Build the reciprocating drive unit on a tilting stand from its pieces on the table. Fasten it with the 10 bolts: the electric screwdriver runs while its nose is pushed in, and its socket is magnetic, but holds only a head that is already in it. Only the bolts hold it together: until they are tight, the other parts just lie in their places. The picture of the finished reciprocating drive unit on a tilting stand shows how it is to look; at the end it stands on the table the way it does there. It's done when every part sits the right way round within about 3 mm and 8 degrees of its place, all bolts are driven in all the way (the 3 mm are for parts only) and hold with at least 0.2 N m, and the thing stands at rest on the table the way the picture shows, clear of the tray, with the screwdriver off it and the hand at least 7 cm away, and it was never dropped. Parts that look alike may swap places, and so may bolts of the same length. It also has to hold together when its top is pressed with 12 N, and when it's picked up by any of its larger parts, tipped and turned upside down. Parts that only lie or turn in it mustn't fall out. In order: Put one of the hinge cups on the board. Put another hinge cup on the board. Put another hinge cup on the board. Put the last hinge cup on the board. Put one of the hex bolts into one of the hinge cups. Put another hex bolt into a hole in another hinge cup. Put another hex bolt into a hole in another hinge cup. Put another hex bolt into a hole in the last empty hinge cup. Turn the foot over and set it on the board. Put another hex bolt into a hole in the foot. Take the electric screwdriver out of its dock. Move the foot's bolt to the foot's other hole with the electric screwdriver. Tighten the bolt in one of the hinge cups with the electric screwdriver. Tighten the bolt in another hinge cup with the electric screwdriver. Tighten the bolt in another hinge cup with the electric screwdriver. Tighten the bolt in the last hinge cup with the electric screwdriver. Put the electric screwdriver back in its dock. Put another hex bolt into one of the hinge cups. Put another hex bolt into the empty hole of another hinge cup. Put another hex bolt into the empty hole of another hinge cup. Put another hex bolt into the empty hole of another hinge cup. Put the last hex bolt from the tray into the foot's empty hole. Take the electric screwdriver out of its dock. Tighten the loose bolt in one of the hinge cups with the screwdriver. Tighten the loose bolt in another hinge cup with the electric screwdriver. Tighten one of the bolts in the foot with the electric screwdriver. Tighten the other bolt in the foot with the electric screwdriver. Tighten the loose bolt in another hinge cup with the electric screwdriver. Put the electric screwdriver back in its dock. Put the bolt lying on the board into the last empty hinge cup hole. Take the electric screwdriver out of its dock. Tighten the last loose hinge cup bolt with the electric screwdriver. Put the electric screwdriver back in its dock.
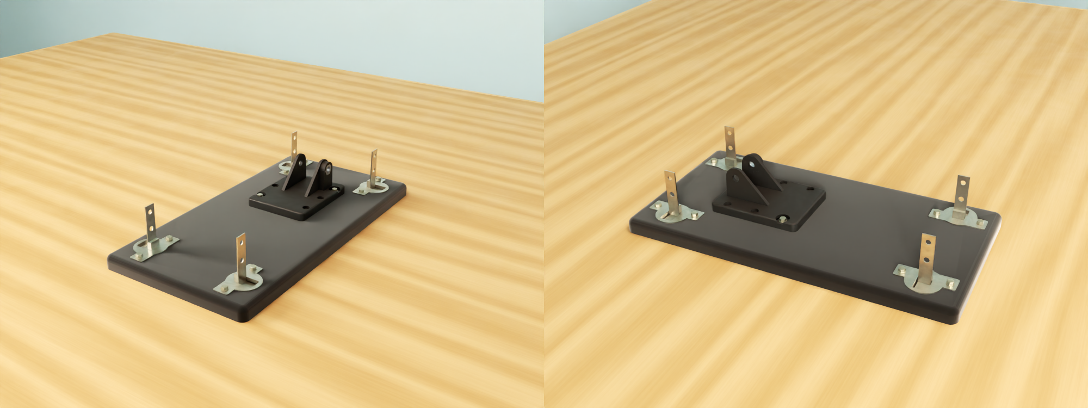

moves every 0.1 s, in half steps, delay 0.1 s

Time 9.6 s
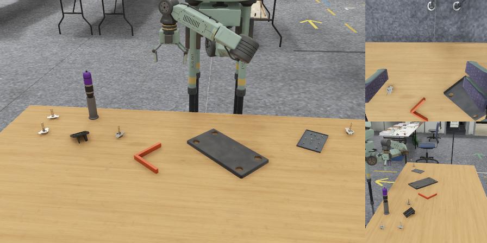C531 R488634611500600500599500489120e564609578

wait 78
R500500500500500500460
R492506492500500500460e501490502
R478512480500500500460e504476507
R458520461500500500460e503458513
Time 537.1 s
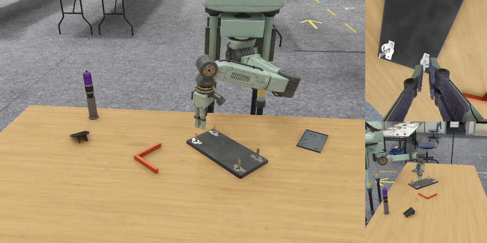C531 R520668537494600506448502415010e605637559

R500460500
R500472500e500470500
hold
hold
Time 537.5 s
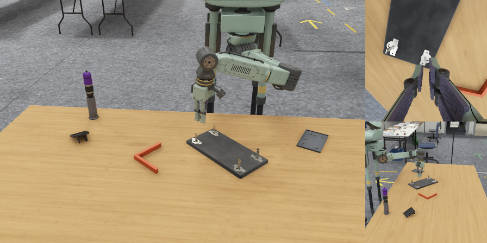C531 R520663537494600506448502415010e605630559

hold
hold
hold
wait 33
B501498500
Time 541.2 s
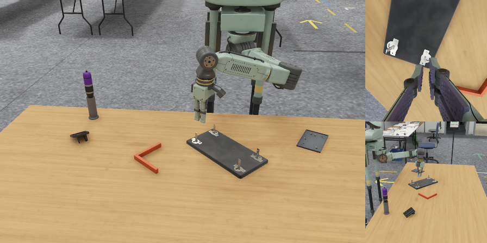C531 R520663537494600506448502415010e605631559

B504493500
B508485500
R498502500 B512477500
B516470500
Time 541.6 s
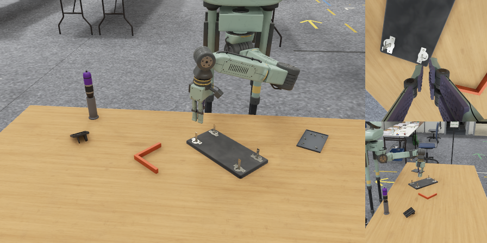C531 R515663535494600506448502415010e600631557

B519465500
B521462501
B522460501
B523458500
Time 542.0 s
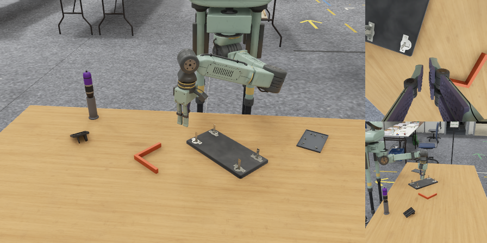C531 R496663527494600506448502415010e584631550

B523459500
B522461500
B520464500
B517469500
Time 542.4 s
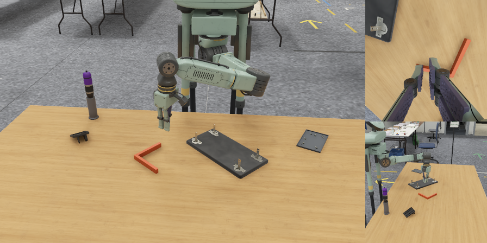C531 R481663520495600506448502415010e567631543

B513474500
B509482500
B506490500
hold
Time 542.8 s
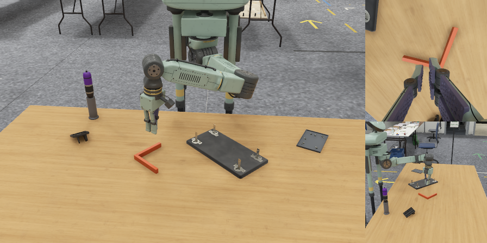C531 R473663517495600506448502415010e558631539

hold
hold
hold
hold
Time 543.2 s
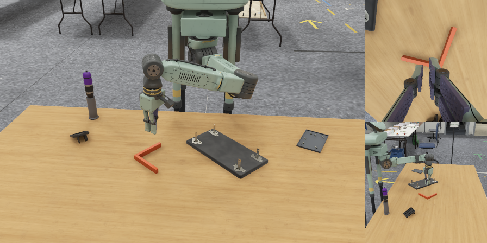C531 R473663517494600506448502415010e558631539

hold
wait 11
R491500504500500500540e496490499
R472500512500500500540e486470497
R447498522498502500540e471444493
